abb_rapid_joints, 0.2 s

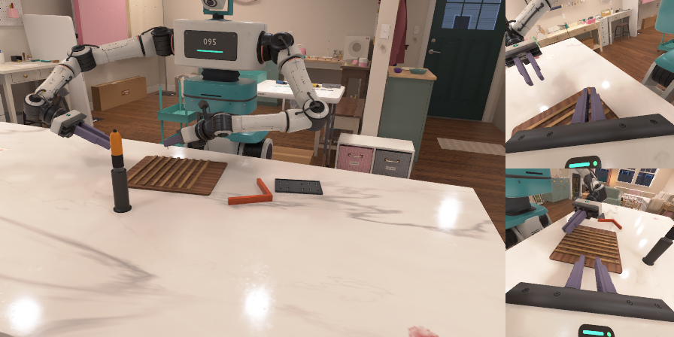R joints 71 55 -96 64 -26 83 -113, 450 -230 97, -22 87 -44, 97 24 0, 25. L joints 44 35 -75 105 -71 43 -73, 314 -88 78, -24 -88 -41, -95 29 -8, 6. Torso joints 336. Base. Camera 1454 561 495, -89 -26 -37, -30 95 4
T_ROB_R: MoveAbsJ [70.7,54.8,-95.6,64.1,-26.3,82.9,-113.4], vmax, fine, tool0;
T_ROB_R: g_MoveTo 24.5;
T_ROB_L: MoveAbsJ [44.1,35.3,-74.8,105.0,-71.2,43.2,-72.5], vmax, fine, tool0;
T_ROB_L: g_MoveTo 6.0;
Set_torso [335.6];
Set_base [0.0,0.0,0.0];

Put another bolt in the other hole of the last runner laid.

T_ROB_R: MoveAbsJ [70.7,54.9,-95.6,64.2,-26.3,82.8,-113.3], vmax, fine, tool0;
T_ROB_L: MoveAbsJ [39.1,29.6,-74.8,102.0,-71.6,35.8,-70.8], vmax, fine, tool0;
T_ROB_L: g_MoveTo 0.0;
